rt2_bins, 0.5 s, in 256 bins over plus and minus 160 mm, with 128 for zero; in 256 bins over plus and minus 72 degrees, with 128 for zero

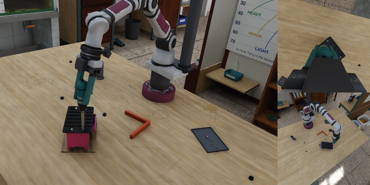R 548 128 228, 26 3 -97, 13 -99 0, 36. Camera 973 785 699, -63 -60 -49, -72 68 9

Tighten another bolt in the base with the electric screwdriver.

0 128 128 123 128 128 128 254
